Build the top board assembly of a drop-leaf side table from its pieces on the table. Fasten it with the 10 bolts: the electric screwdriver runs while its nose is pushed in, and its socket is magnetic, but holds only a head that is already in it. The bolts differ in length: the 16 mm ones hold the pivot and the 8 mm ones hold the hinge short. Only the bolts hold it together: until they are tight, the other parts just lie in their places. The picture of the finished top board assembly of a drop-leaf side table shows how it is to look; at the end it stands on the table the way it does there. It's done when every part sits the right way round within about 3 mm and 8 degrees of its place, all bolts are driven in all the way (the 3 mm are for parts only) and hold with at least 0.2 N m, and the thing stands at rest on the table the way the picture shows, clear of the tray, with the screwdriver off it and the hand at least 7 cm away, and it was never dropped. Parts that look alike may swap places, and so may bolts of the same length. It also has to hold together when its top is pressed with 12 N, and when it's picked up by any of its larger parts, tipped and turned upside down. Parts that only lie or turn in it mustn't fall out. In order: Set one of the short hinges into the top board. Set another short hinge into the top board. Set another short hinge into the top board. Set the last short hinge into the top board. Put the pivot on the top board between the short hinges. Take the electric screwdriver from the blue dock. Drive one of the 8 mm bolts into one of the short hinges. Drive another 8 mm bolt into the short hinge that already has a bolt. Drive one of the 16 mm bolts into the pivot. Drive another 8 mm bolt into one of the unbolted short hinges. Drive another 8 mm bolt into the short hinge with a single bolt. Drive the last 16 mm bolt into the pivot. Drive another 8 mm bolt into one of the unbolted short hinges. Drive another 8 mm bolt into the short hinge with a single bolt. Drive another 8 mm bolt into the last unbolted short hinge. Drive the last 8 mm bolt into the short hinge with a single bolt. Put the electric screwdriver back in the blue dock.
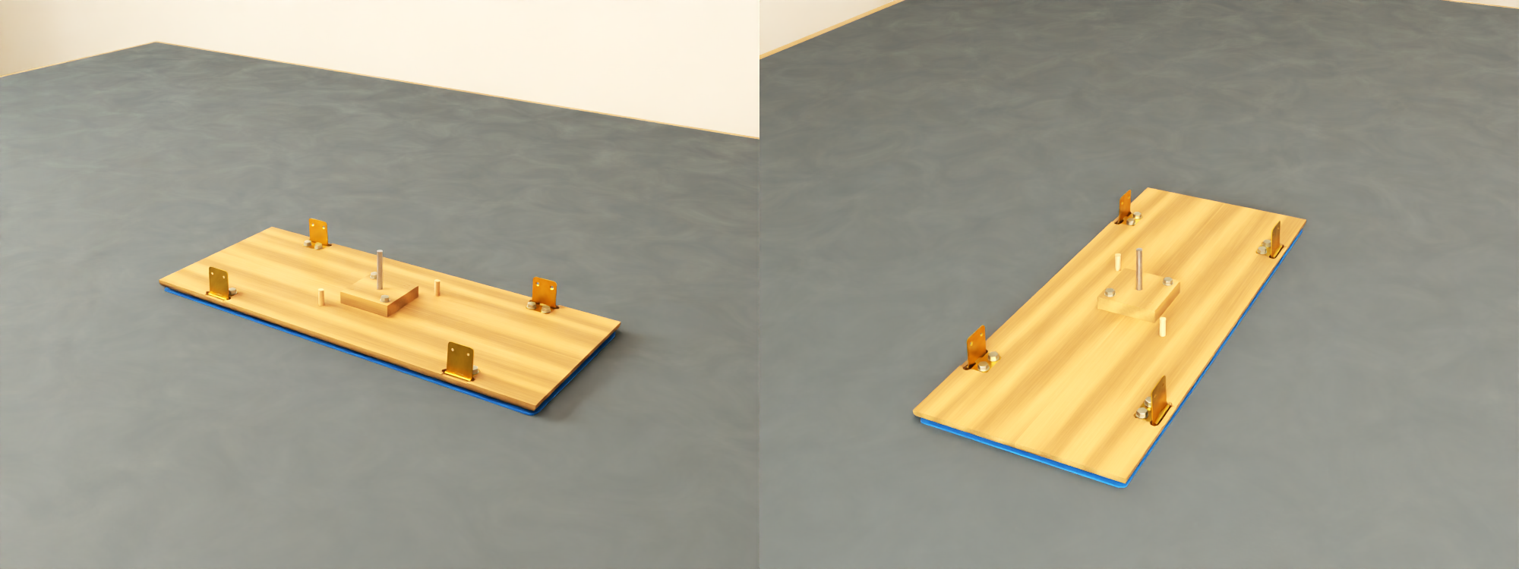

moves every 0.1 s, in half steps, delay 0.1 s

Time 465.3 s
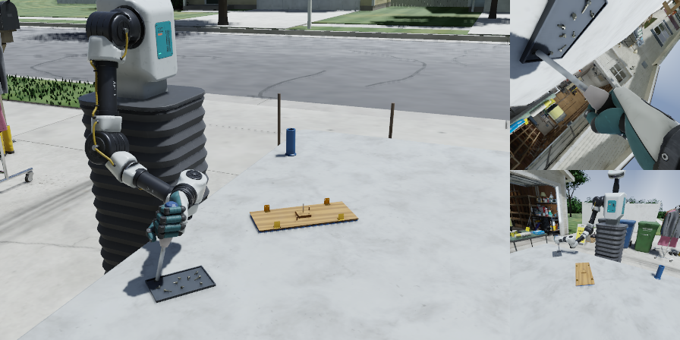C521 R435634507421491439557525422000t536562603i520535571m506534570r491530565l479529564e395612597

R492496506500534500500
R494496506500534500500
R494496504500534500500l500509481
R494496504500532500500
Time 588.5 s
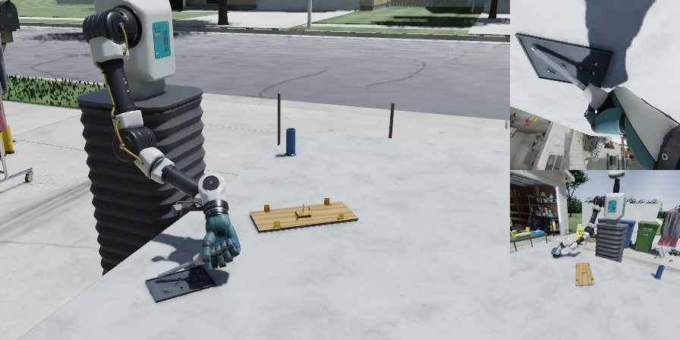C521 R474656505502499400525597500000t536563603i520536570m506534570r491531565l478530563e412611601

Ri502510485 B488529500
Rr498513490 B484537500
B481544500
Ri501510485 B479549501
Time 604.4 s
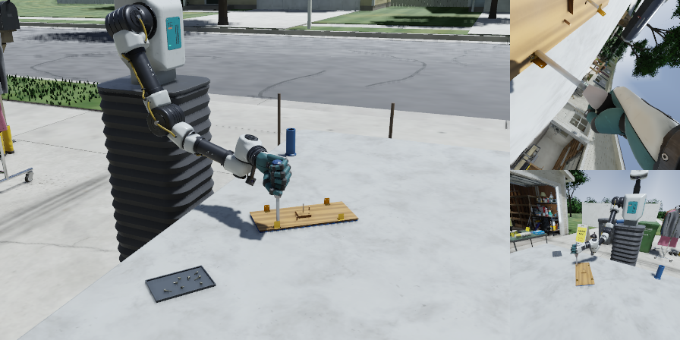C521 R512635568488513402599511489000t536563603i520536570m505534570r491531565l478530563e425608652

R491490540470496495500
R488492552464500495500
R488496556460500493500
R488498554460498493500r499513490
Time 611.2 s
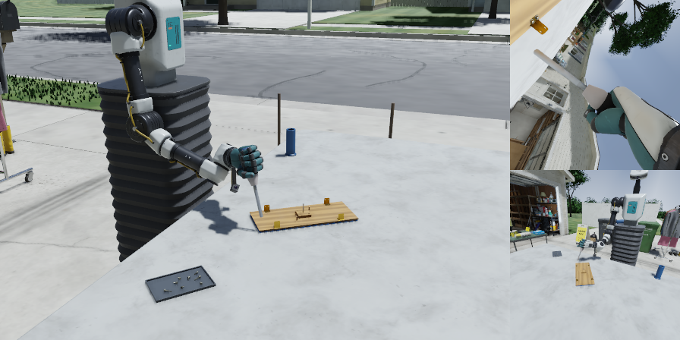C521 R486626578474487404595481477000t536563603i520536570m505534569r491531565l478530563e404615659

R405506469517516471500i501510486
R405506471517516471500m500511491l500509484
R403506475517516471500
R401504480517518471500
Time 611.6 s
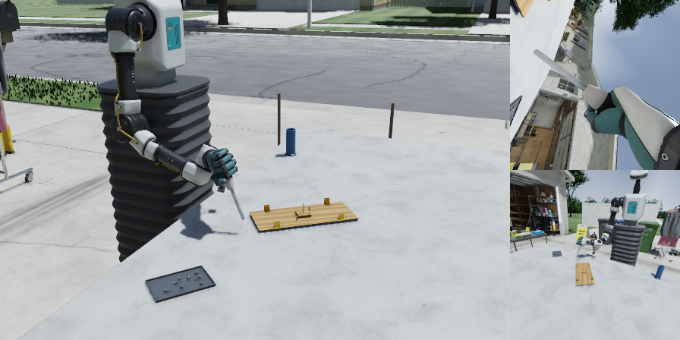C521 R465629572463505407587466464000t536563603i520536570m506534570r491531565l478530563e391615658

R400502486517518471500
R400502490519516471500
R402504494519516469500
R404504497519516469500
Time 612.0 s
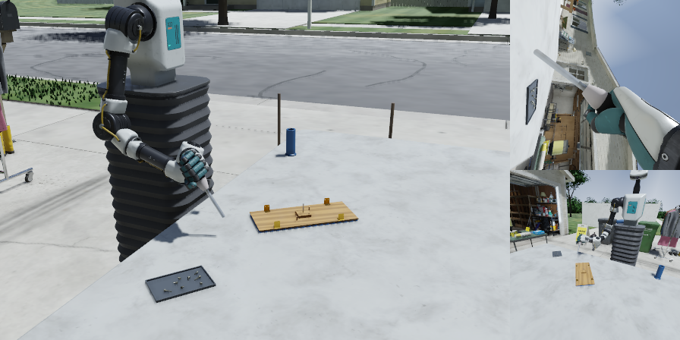C521 R444631569456526414573454449000t536563603i520536570m506534570r491531565l478530563e376612657

R410508499521518471500
R414510503521518473500i500510486
R418520505521518473500m499511492
R418532505521518473500
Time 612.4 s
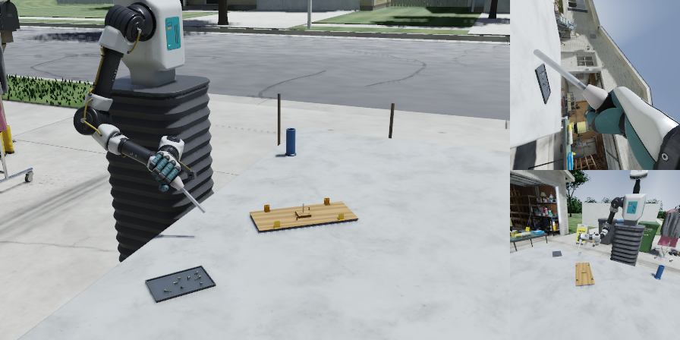C521 R425635569455547424556450435000t536563603i519536570m505534570r491531565l478530563e362607655

R418544505521520473500
R418552507519522475500
R416554511517524475500
R415550513515526477500
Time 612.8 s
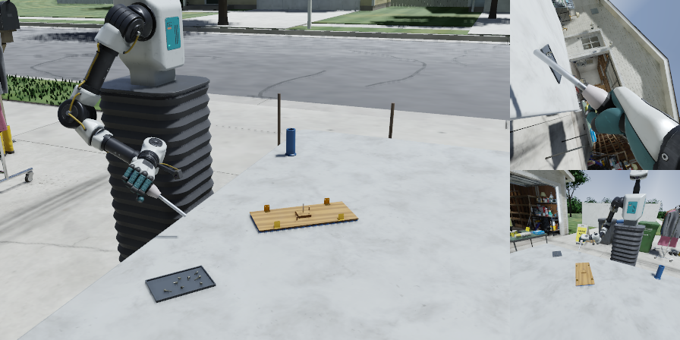C521 R407647571455565439536450421000t536563603i519536570m505534570r491531565l478530563e352601654

R415546515515528477500
R415542515513530478500i501510485m500511491
R411538517511532478500
R409532519507532480500
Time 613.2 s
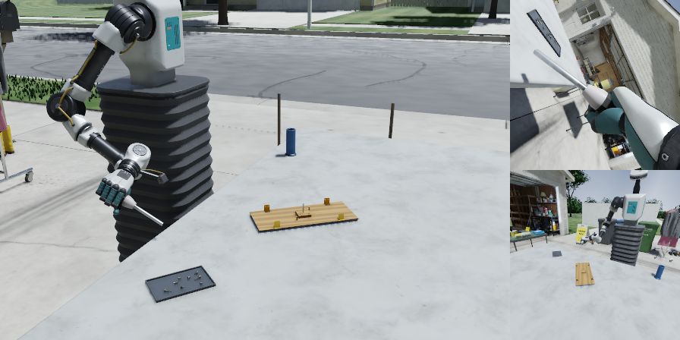C521 R388658575456577455510454412000t536563603i519536570m505534570r491531565l478530563e344595654

R407526519505532482500r499513489
R405522521505534484500l499508483
R409518521502534486500
R415512519500532488500
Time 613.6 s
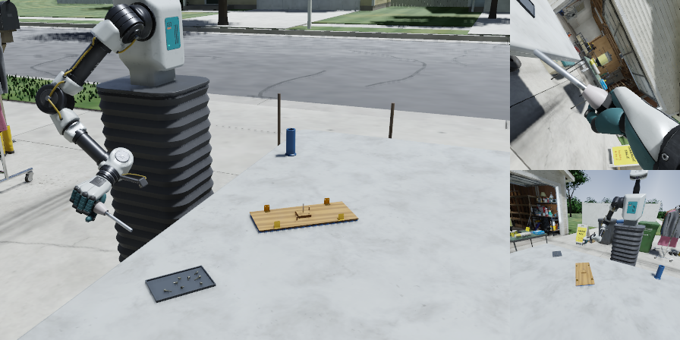C521 R368664579456584467483457411000t536563603i519536570m505534570r491531564l478530563e337588653

R431506516500526492500
R450500512498520496500r499513490l500509483
R474498509498512498500i502510486
R492496504
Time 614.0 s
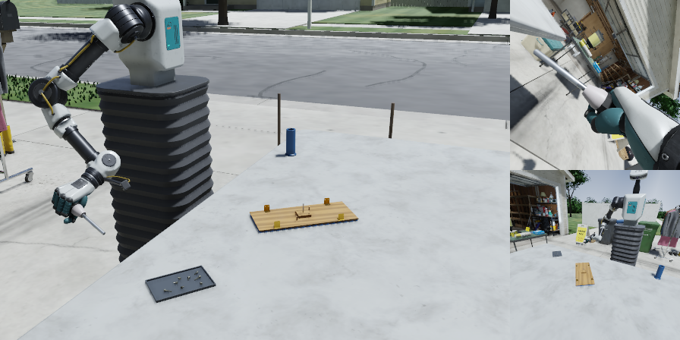C521 R356665582455585473468457416000t536563603i520536570m505534570r491531564l478530563e334585652

Rl500509483
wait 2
Ri501510486
R502494502500500498500r498513490 B500499501
B499495505
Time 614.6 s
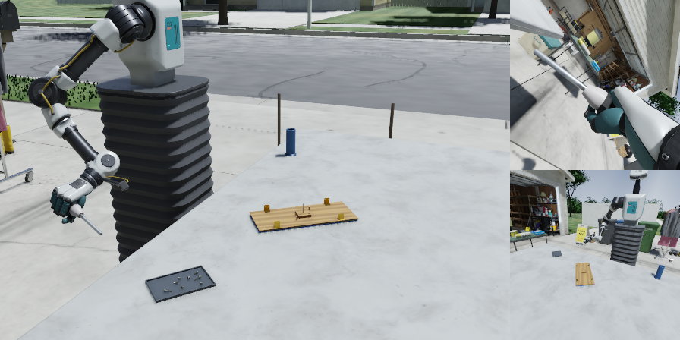C521 R356665582455585473468457416000t536563603i520536570m505534570r491531564l478530563e334584652

B498490510
B496485516
B495480520
Rl501509483 B495475525
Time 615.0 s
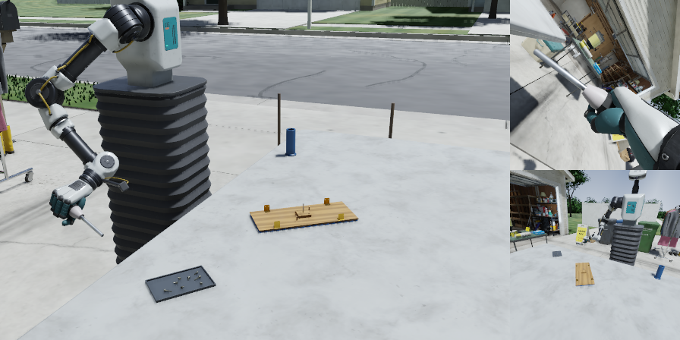C521 R358665575457586471472457414000t536563603i520536570m505534570r491531565l478530563e333584644

B495471529
R504496500 B494467532
B493464536
Rm500511492 B492462539
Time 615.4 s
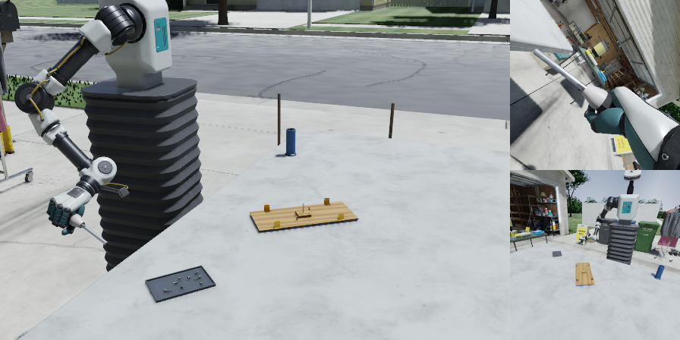C521 R363665559460586468480457412000t536563603i520536570m505534570r491531565l479530563e332584625

B492460541
Rl500508483 B492457542
B492457543
B492457543
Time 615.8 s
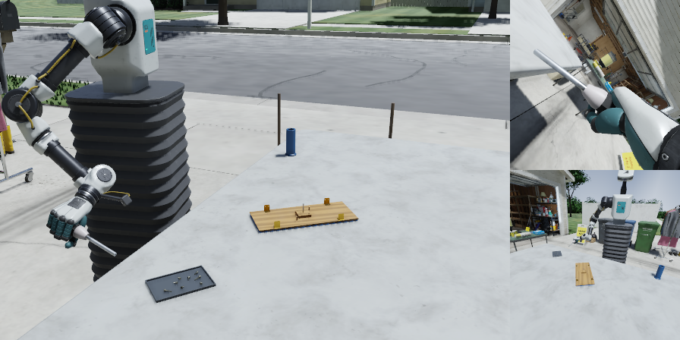C521 R372665539464586463491457410000t536563603i520536570m506534570r491531565l478530563e333584601

B492457542
B493459541
Ri500510486 B493461540
B493463538
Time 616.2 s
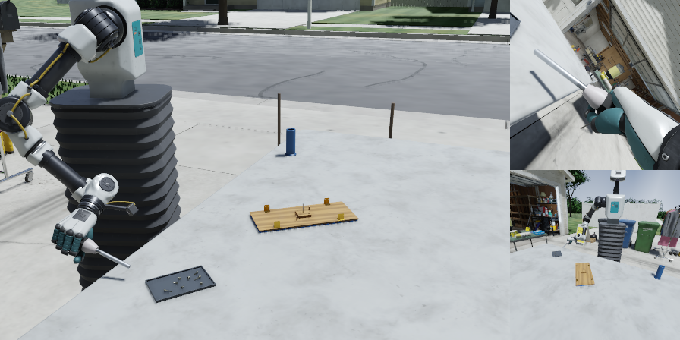C521 R385665521469586459502457410000t536563603i520536570m506534570r491531565l478530563e338584578

B493466534
B494469530
B495473526
Rl500508483 B496478522
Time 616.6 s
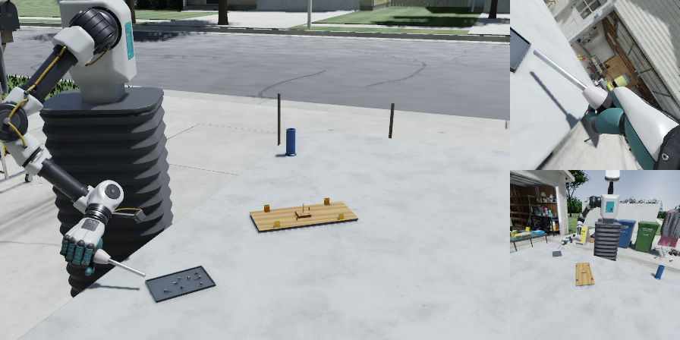C521 R394665508473586456510457410000t536563603i519536570m506534570r491531565l478530563e343584561

Ri501510486 B496483518
Rm500511491 B497487513
B498492508
hold
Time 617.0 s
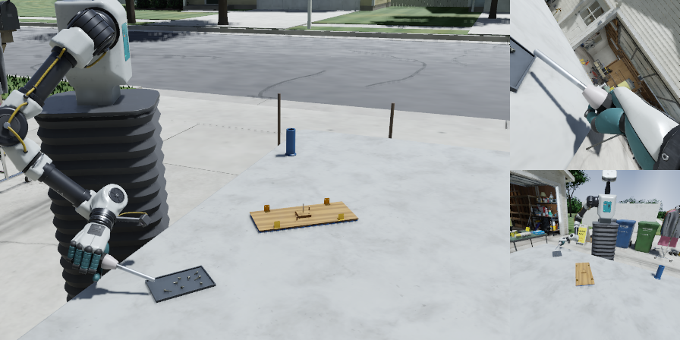C521 R399665503474586455514457411000t536563603i519536570m506534570r491531565l478530563e346584553

hold
hold
hold
hold
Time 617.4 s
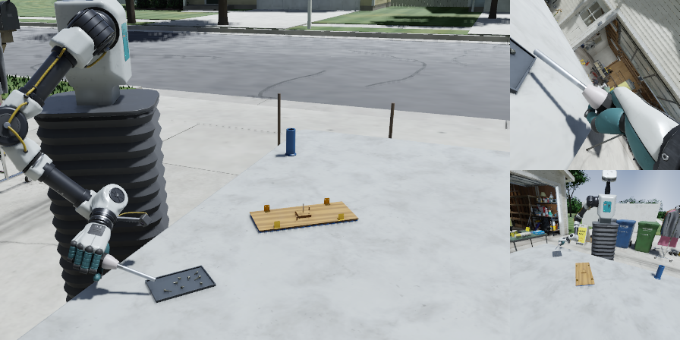C521 R400665503475585455514457411000t536563603i519536570m506534570r491531565l478530563e346584553

hold
hold
hold
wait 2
Ri502510486m499511491
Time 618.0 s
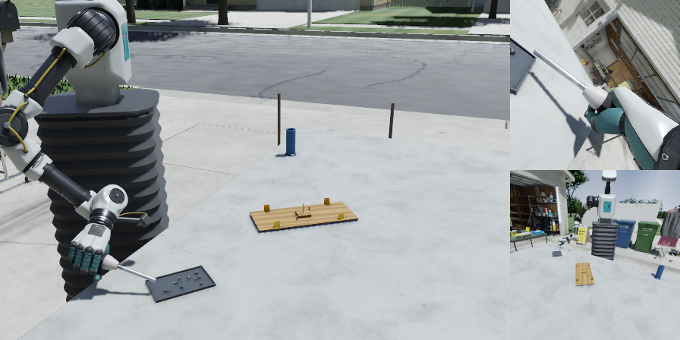C521 R400665503475586455514457411000t536563603i520536570m505534570r491531565l478530563e346584553

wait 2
Rl500508482
R504498502
R506508502500498498500
R506516502i501510486m500511492
R504518504
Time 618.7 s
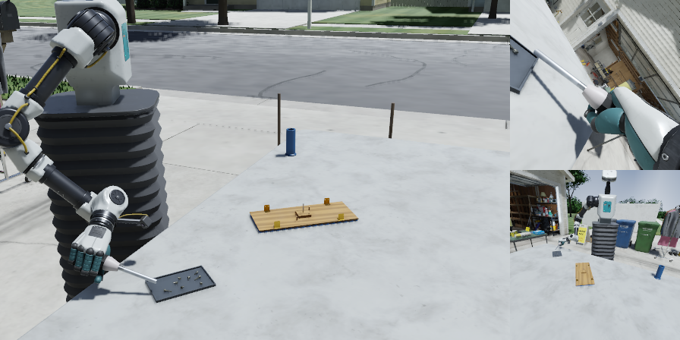C521 R400668503475586455514457411000t536563603i520536570m505534570r491531564l478530562e346586554

R504514504
Rl500509483
hold
hold
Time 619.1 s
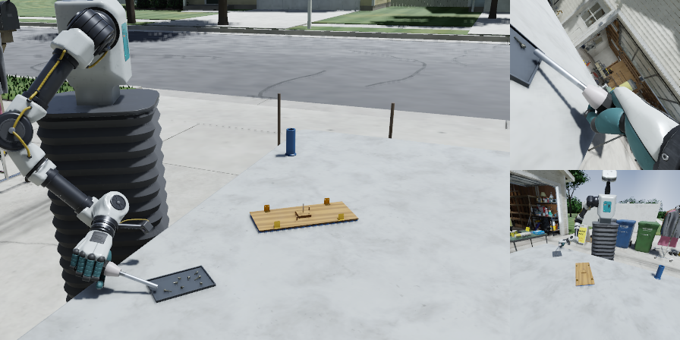C521 R400670503476586455514457411000t536563603i520536570m506534570r491531564l478530562e347588556

R502496502
hold
hold
hold
hold
hold
Ri500510486
hold
hold
hold
hold
Rl501509483
hold
hold
Ri501510486
hold
hold
Rl500509483
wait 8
Rl499508483
hold
Ri502510485
hold
hold
Rl500509483
hold
hold
Ri501510486
Rl500509483
hold
hold
hold
hold
hold
hold
Rl501509483
R502492500498496502500
R502488494494492504500
R504482486488486506500m499511491
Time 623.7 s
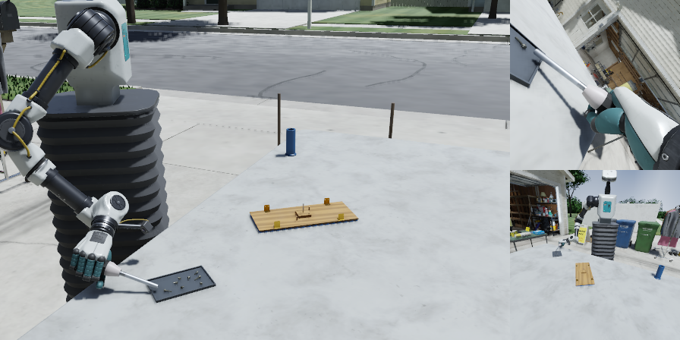C521 R400669502476584452517455412000t536563603i520536570m506534570r491531564l479530563e347588556

R507478478484480509500
R507478474480476511500i500510486
R509476474480474513500l500509483
R509474476478476513500
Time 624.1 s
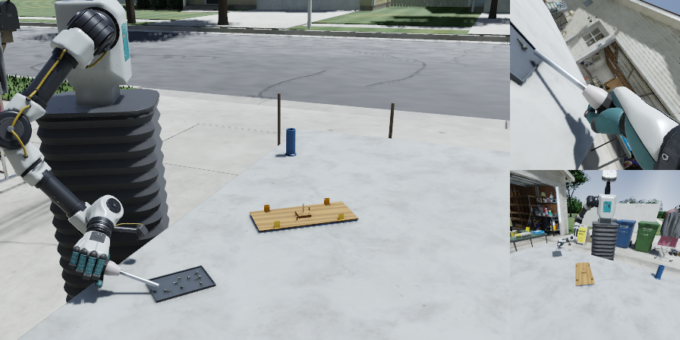C521 R402665496478575438535446423000t536563603i519536570m505534570r491531564l479530563e347587555

R513474476478474513500
R515474477478474511500
R517472477480474511500
R519472479480474511500
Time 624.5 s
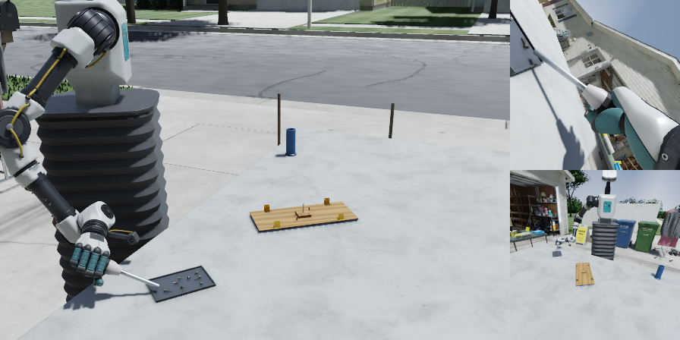C521 R405660490484562423553439441000t536563603i519536570m505534570r491531564l479530563e347585552

R521472481480474511500i501510486
R521470483478476513500m500511492l500509484
R523468485480476513500
R524468487480474511500
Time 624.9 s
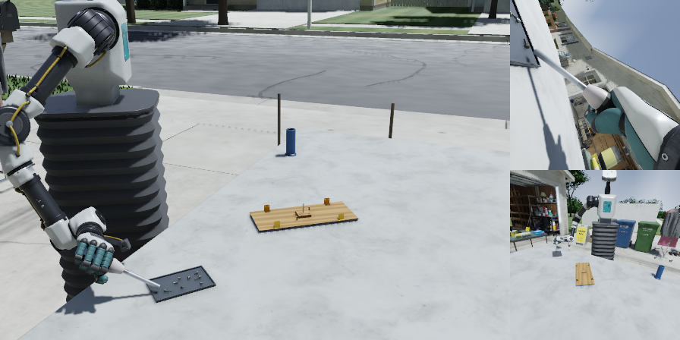C521 R409654485494548412568437461000t536563603i519536570m505534570r491531565l479530563e349582549

R524470491480474511500
R526470493480474511500
R528470495480474513500
R528470497480474513500l499508484
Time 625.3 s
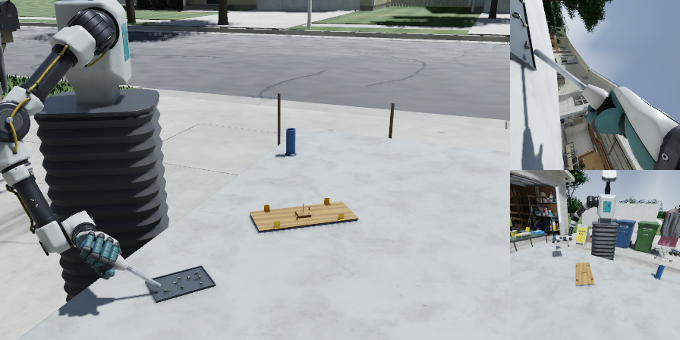C521 R415648483508533406578440485000t536563603i519536570m505534570r491531565l479530563e350579545

R528472497480476513500
R530472499480476511500
R530472501478474511500
R530472503480474513500
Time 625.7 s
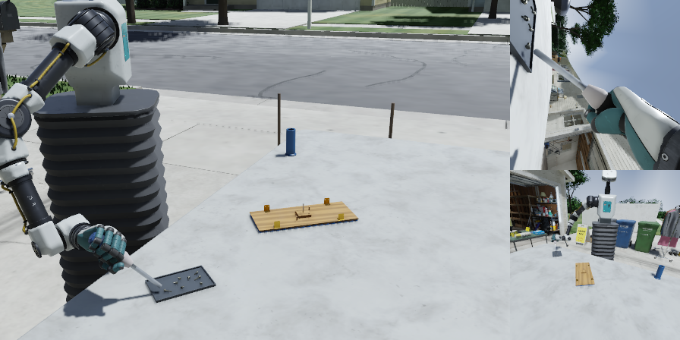C521 R422643482523519405584447509000t536563603i519536570m505534570r491531565l478530563e353576541

R530474505480474513500i502510486
R532476509480474513500l500509483
R532474513480474513500
R531474515480474513500m500511491
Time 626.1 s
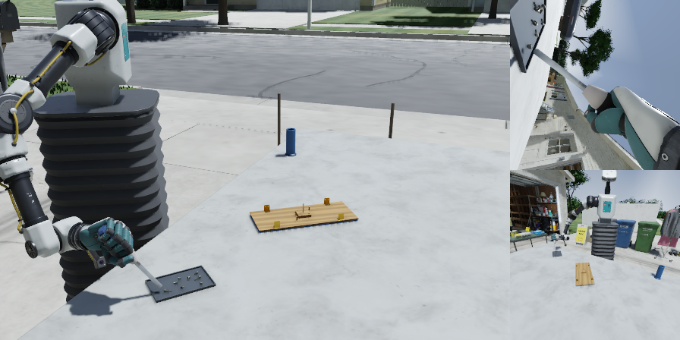C521 R428638484539507408585458533000t536563603i520536570m505534570r491531565l478530563e356572536

R531476517480476513500l500509483
R531478517480476513500
R531478519480474513500i501510486
R529480519480474513500
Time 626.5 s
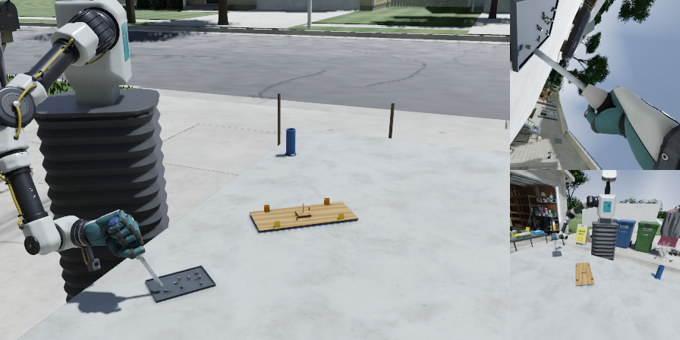C521 R435634487555498416580473553000t536563603i520536570m506534570r491531564l478530563e360568532

R529484521480474513500
R529486525480474513500
R529486527480474513500
R525488525482478511500
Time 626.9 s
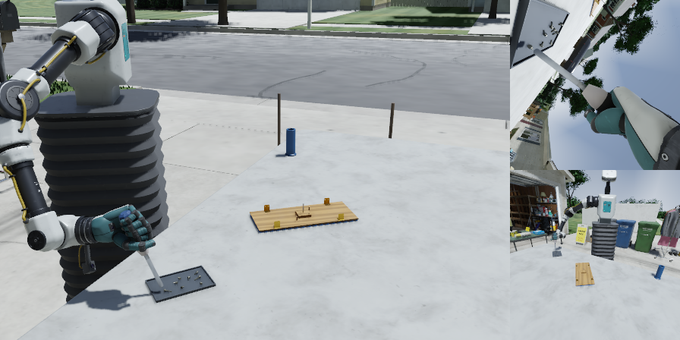C521 R441631492570491429570490570000t536563603i520536570m506534570r491531564l478530563e364563528

R521490521486482509500
R513492516490488508500l501509483
hold
R502494504500498502500
